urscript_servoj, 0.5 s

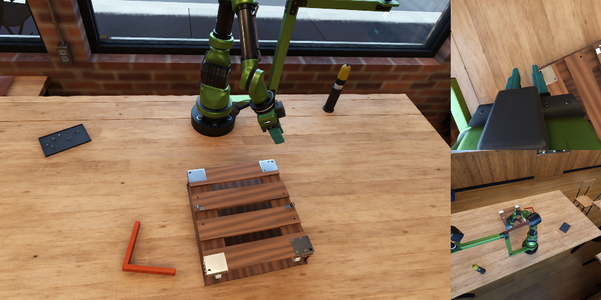R joints 24 -13 36 141 34 57 -117, 236 170 157, 8 50 -86, 99 -16 0, 28. Camera 837 -120 778, -66 14 -74, 12 99 8
servoj([0.4124, -0.2240, 0.6260, 2.4572, 0.6015, 1.0004, -2.0467])
rq_move(180)

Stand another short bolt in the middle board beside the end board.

servoj([0.5842, -0.1519, 0.4622, 2.4373, 0.3923, 0.9458, -1.9501])
